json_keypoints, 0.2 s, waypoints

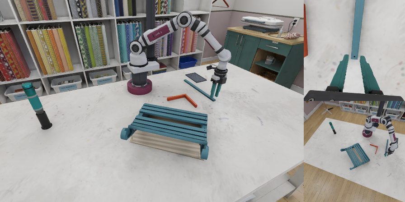R 323 361 37, 0 -1 -100, -2 100 -1, 28. Camera 926 -336 564, -75 35 -56, 42 91 0
{"arm": {"points": [322.9, 361.6, 156.9, 323.1, 336.7, 37.1, 321.9, 385.0, 36.7]}}

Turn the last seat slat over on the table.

{"arm": {"points": [322.7, 361.3, 138.7, 323.2, 336.8, 18.8, 322.0, 385.1, 18.7]}}
